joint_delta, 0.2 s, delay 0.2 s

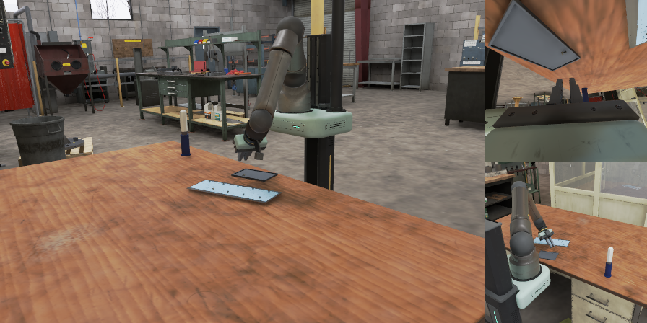R joints -45 58 -15 93 -18 66 -28, 460 157 836, -17 -69 -70, 96 -27 3, 13. Torso joints 556. Base. Camera 1337 1317 1209, -58 -77 -26, -79 61 -3

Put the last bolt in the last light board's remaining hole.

R359484449643312356499500 T499
